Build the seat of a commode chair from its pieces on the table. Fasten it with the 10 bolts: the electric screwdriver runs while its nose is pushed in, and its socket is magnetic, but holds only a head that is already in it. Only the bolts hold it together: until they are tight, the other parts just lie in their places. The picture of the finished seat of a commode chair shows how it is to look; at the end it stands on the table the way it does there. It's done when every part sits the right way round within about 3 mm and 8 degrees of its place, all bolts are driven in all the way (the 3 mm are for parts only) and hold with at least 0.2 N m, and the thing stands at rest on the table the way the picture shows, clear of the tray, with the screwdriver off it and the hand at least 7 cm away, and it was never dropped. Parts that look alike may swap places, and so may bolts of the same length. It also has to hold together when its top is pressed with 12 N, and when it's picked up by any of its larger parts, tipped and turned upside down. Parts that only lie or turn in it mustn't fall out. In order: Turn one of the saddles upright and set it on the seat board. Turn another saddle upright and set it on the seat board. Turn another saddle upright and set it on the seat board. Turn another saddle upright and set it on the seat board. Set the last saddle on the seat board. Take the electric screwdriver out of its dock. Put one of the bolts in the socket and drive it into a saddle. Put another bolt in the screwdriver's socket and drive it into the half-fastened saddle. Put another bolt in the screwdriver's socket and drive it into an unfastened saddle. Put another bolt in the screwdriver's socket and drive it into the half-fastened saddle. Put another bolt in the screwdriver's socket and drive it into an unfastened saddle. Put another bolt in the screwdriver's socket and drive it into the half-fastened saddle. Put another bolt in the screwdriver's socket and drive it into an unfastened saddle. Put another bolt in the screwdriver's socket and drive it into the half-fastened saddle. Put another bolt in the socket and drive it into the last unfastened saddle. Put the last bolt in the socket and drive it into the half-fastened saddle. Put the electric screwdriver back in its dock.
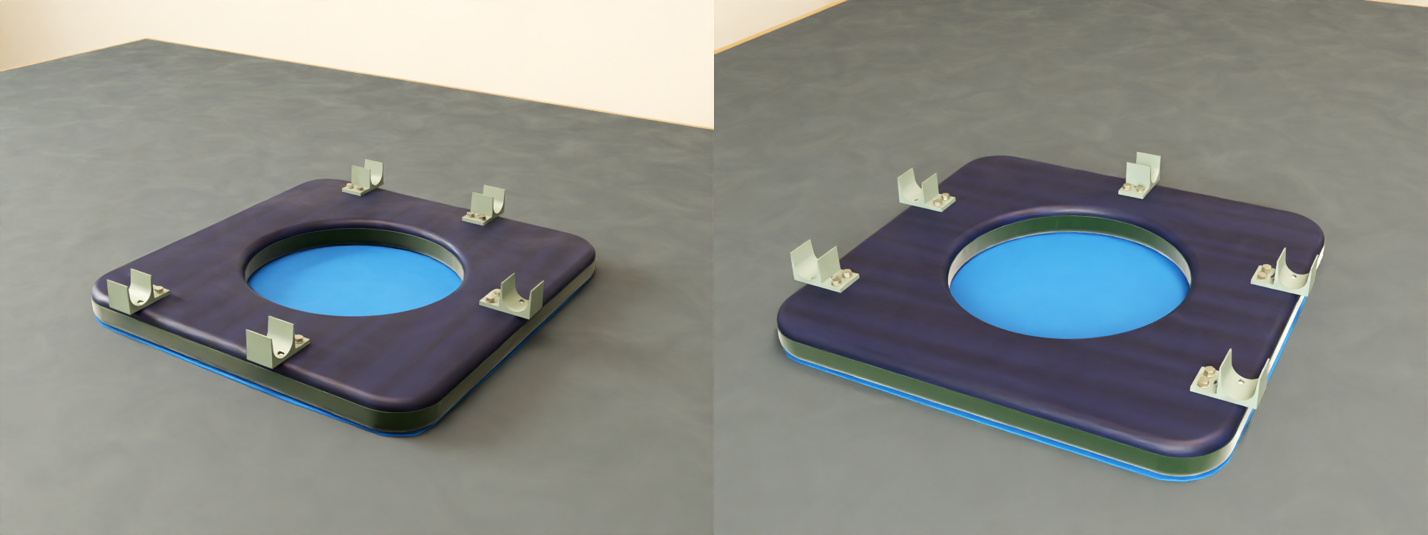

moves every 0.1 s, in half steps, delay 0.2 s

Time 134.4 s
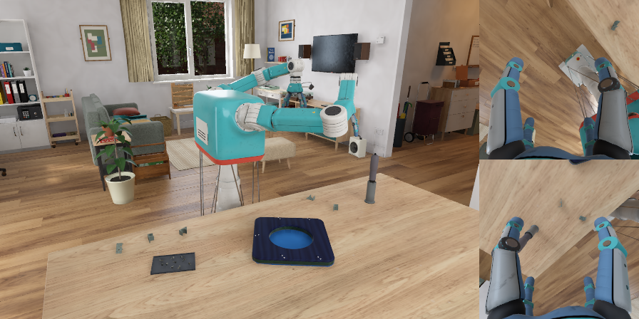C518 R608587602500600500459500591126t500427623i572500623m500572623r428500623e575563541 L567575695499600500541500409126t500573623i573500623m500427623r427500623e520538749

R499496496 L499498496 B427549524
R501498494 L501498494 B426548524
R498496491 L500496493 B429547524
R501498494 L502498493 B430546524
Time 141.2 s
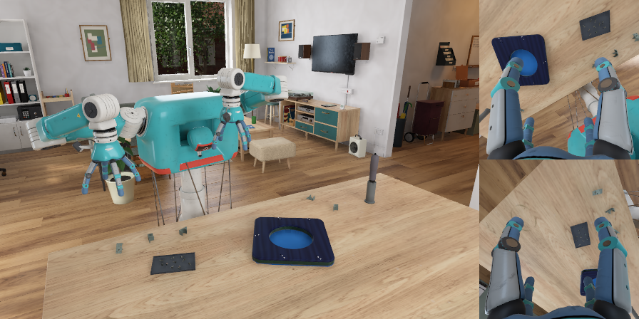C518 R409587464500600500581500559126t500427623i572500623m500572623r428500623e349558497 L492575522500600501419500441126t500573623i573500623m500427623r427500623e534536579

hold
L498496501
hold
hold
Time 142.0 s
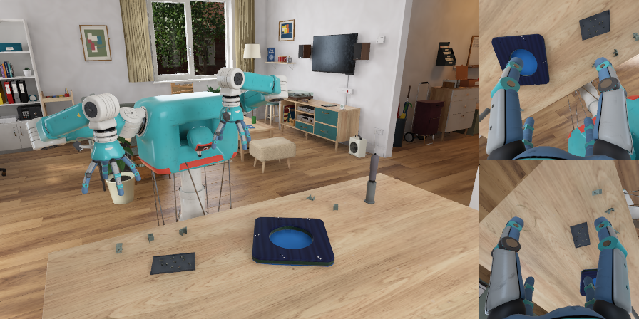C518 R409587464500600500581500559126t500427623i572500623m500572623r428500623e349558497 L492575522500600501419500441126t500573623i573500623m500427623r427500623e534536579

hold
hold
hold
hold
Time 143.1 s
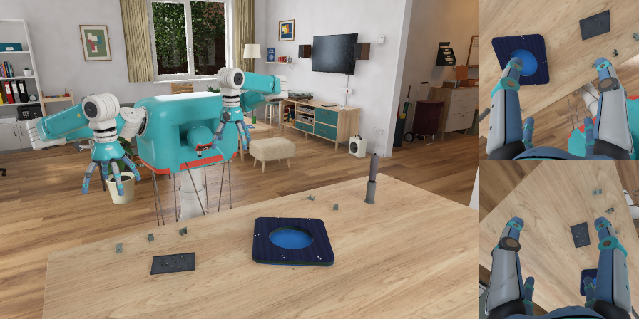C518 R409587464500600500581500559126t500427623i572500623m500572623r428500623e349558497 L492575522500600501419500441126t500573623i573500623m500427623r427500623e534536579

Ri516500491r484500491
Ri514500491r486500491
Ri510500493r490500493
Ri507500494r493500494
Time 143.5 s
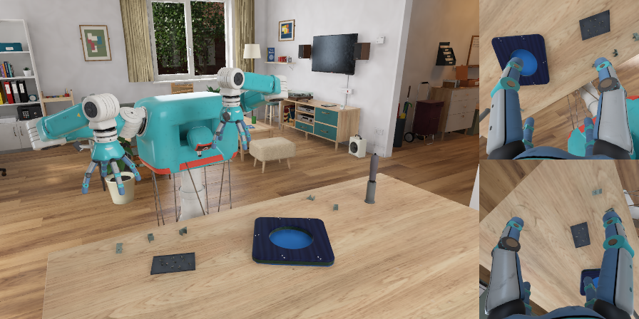C518 R409587464500600500581500559126t500427623i587500615m500572623r413500615e349558497 L492575522500600501419500441126t500573623i573500623m500427623r427500623e534536579

hold
hold
hold
hold
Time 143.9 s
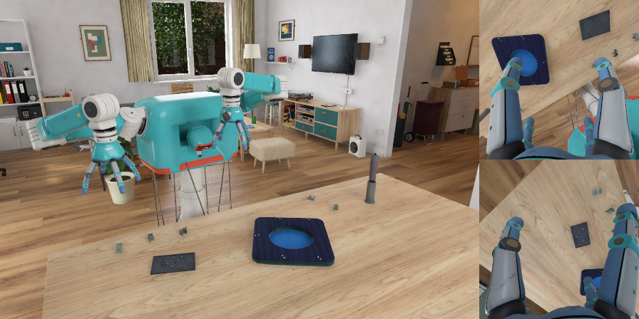C518 R409587464500600500581500559126t500427623i595500609m500572623r405500609e349558497 L492575522500600501419500441126t500573623i573500623m500427623r427500623e534536579

hold
hold
R496508511500502500500e487490510 L513496510
R488526524500506500500t500501500m500499500 L535496527
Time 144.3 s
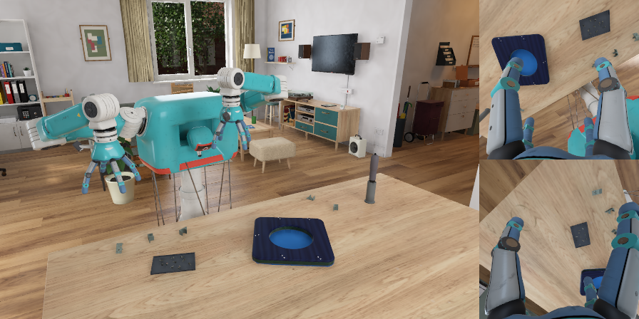C518 R409587464500600500581500559126t500427623i596500608m500572623r404500608e349558497 L492575522500600501419500441126t500573623i573500623m500427623r427500623e534536579

R481542539500510500500t500509500m500491500e458482531 L554496542
R477556549500514500500t500512500m500488500 L564496552
R474564552500516500500t500511500m500489500 L570496558e572498554
R473568555500516500500t500508499m500490499 L576496559e569482566
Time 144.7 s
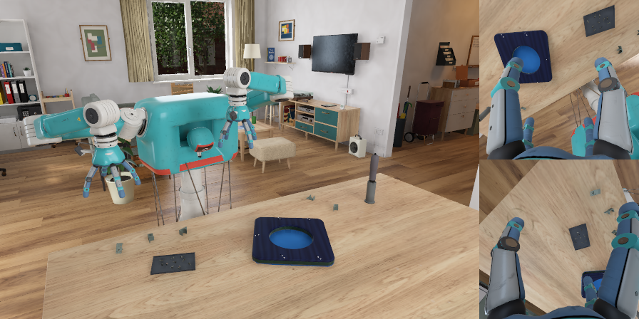C518 R407593468500600500583500556126t500430623i596500608m500570624r404500608e344555501 L499575527500600501419500441126t500573623i573500623m500427623r427500623e542537583

R473568555500514500500t500506500m500489500 L577496557
R474568552500514500500t500505500m500489500 L574496557
R474568549500516500500t500506500m500488500 L574496557
R474568552502516499500t500507500m500489500 L576496556
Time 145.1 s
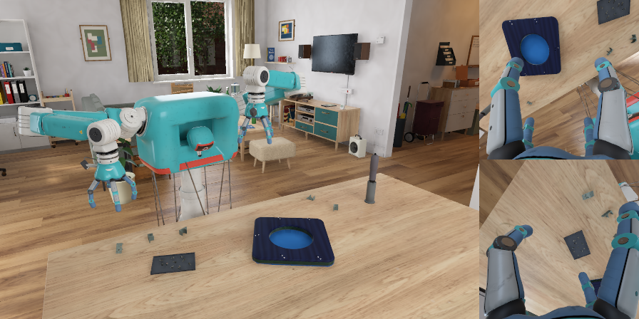C518 R401609480499600500589501546099t500443623i596500608m500556623r404500608e335550509 L515575539500600501419500441126t500573623i573500623m500427623r427500623e557535597

R473566555499514498500t500508500m500489500 L576496556
R472566553500514500500t500508500m500488500 L574496557
R474568552500516500500t500508500m500493500 L574496557e531502576
R474570552500516500500t500507500m500495500 L576496556
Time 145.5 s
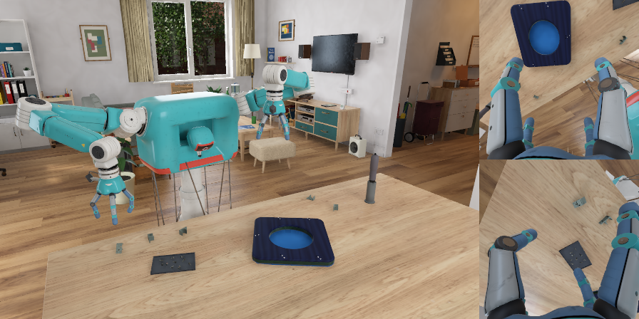C518 R395625491500600500594500535079t500450623i596500608m500543623r404500608e332545514 L532575552499600500419500441126t500573623i573500623m500427623r427500623e568537613

R474568552500514500500t500511500m500496500 L573498555
R475570551500514500500t500505499m500491498 L570496555
R477572547500514500500t500517495i499500502m500473490r501500502 L563496548
R480568540500512500500t500528488i497500503m500460478r503500503 L550496538
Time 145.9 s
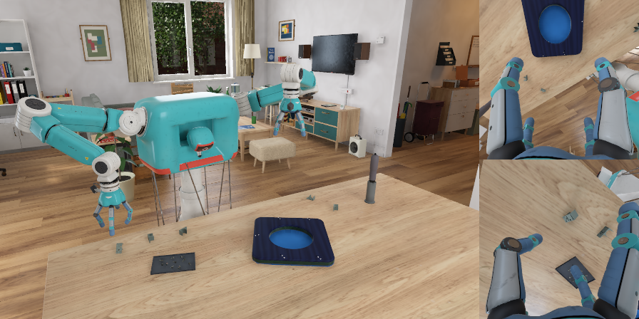C518 R390641502500600500597500524061t500460623i596500608m500535623r404500608e330548515 L549575564499600501419500441126t500573623i573500623m500427623r427500623e575539630

R485562526500508500500i495500504m500468482r505500504 L529496523
R494552512t500491504i501500499m500520507r499500499 L512496509
R500532503t500481509
R498510501m500531514
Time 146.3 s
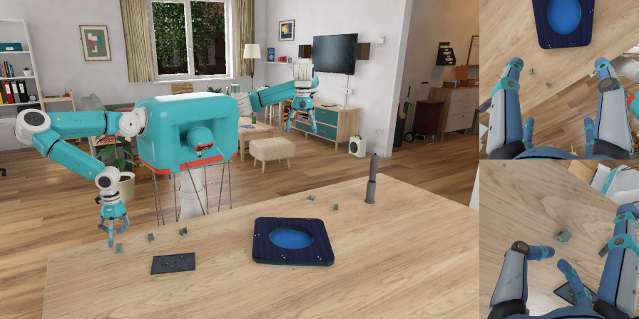C518 R385657511500600500599500515001t500486614i594500611m500501608r406500611e329558515 L560575572499600501419500441126t500573623i573500623m500427623r427500623e577540640

hold
hold
hold
hold
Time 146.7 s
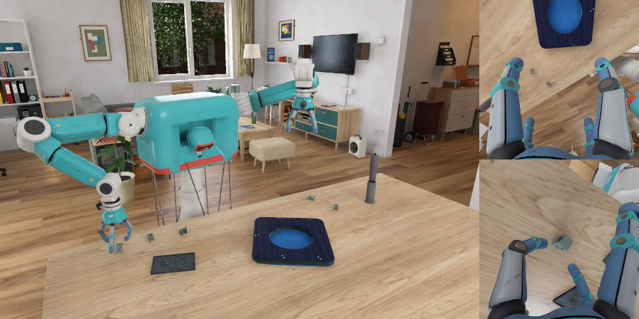C518 R385661511500600500599500515050t500468624i596500609m500531623r404500609e328563514 L561575572499600501419500441126t500573623i573500623m500427623r427500623e577540640

hold
hold
hold
hold
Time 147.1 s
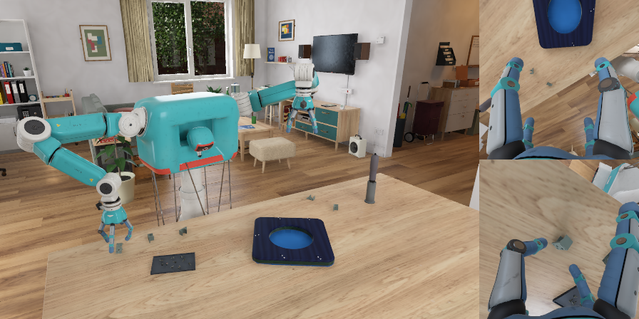C518 R385661511500600500599500515051t500467623i596500609m500532623r404500609e328563514 L560575572499600501419500441126t500573623i573500623m500427623r427500623e577540640

hold
hold
hold
hold
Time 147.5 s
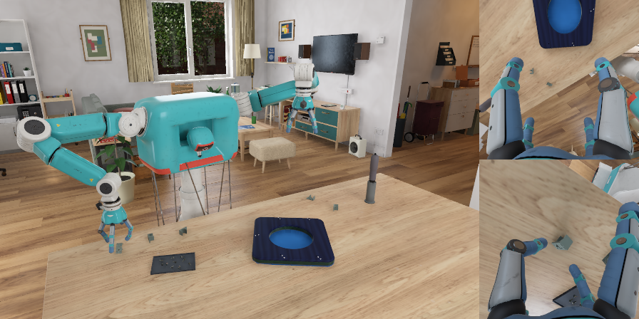C518 R385661511500600500599500515051t500467623i596500609m500532623r404500609e328563514 L560575572499600501419500441126t500573623i573500623m500427623r427500623e577540640

hold
hold
hold
hold
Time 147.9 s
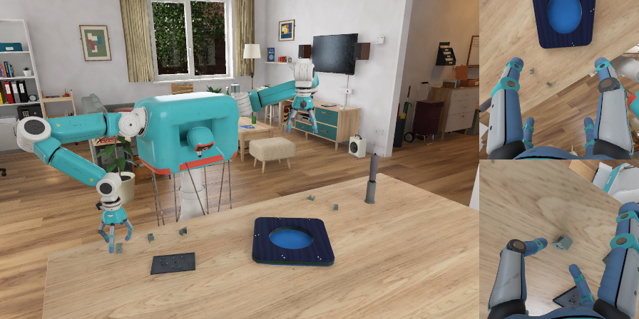C518 R385661511500600500599500515051t500467623i596500609m500532623r404500609e328563514 L560575572499600501419500441126t500573623i573500623m500427623r427500623e577540640

hold
hold
hold
hold
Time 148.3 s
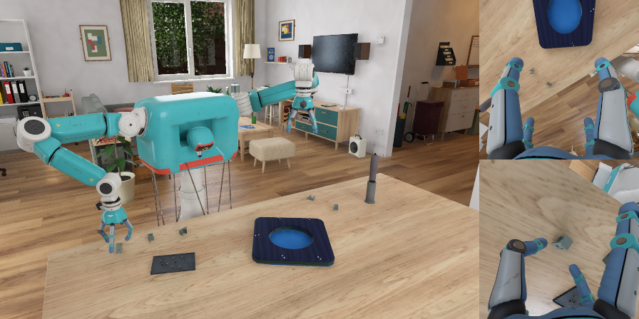C518 R385661511500600500599500515051t500467623i596500609m500532623r404500609e328563514 L560575572499600501419500441126t500573623i573500623m500427623r427500623e577540640

hold
hold
hold
hold
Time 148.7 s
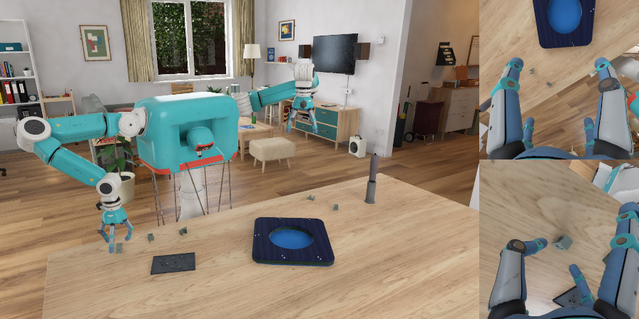C518 R385661511500600500599500515051t500467623i596500609m500532623r404500609e328563514 L560575572499600501419500441126t500573623i573500623m500427623r427500623e577540640

hold
hold
hold
hold
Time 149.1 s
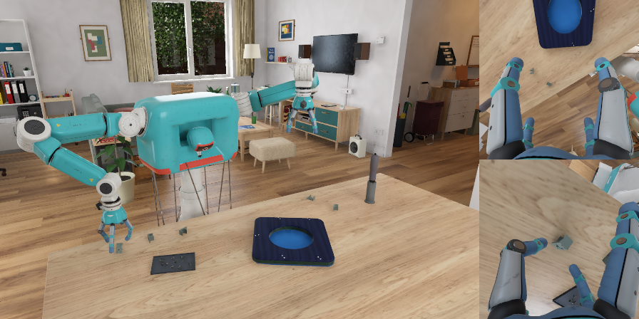C518 R385661511500600500599500515051t500467623i596500609m500532623r404500609e328563514 L560575572499600501419500441126t500573623i573500623m500427623r427500623e577540640

hold
hold
R500502507500506500500
R499510516500512500500
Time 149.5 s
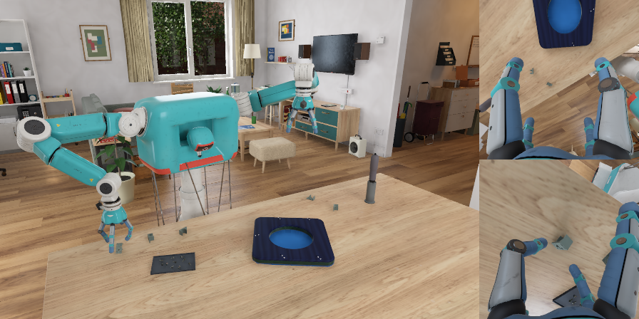C518 R385661511500600500599500515051t500467623i596500609m500532623r404500609e328563514 L560575572499600501419500441126t500573623i573500623m500427623r427500623e577540640

R499518516500510500500
R500522510500506500500
R500520503
R500514500
